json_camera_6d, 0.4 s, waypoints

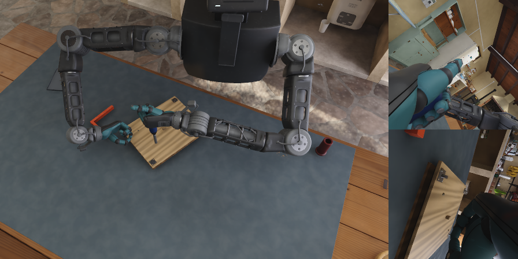R -261 43 1258, 86 47 20, 24 -73 64, 0, tips 17 39 106, 20 52 107, 7 43 67, -10 41 60. L -193 -96 1049, -67 -65 36, 74 -54 40, 0, tips 65 -96 79, 22 -33 67, 5 -34 70, -11 -31 67. Base. Camera 1172, 0 -54 -84
{"right": {"position": [-0.261, 0.043, 1.258], "rotation": [-0.446, 0.501, 0.742, 0.244, -0.729, 0.639], "gripper": 0.000, "thumb": [0.017, 0.039, 0.106], "index": [0.020, 0.052, 0.107], "middle": [0.007, 0.043, 0.067], "ring": [-0.010, 0.041, 0.060]}, "left": {"position": [-0.193, -0.096, 1.049], "rotation": [0.061, -0.534, -0.843, 0.740, -0.543, 0.397], "gripper": 0.000, "thumb": [0.065, -0.096, 0.079], "index": [0.022, -0.033, 0.067], "middle": [0.005, -0.034, 0.070], "ring": [-0.011, -0.031, 0.067]}, "base": [0.000, 0.000, 0.000]}

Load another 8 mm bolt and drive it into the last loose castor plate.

{"right": {"position": [-0.191, 0.075, 1.213], "rotation": [-0.230, 0.462, 0.857, 0.336, -0.788, 0.515], "gripper": 0.000, "thumb": [0.017, 0.041, 0.105], "index": [0.020, 0.050, 0.106], "middle": [0.007, 0.043, 0.067], "ring": [-0.010, 0.041, 0.060]}, "left": {"position": [-0.193, -0.096, 1.049], "rotation": [0.057, -0.538, -0.841, 0.740, -0.542, 0.398], "gripper": 0.000, "thumb": [0.064, -0.096, 0.079], "index": [0.022, -0.035, 0.062], "middle": [0.005, -0.038, 0.065], "ring": [-0.011, -0.033, 0.063]}, "base": [0.000, 0.000, 0.000]}
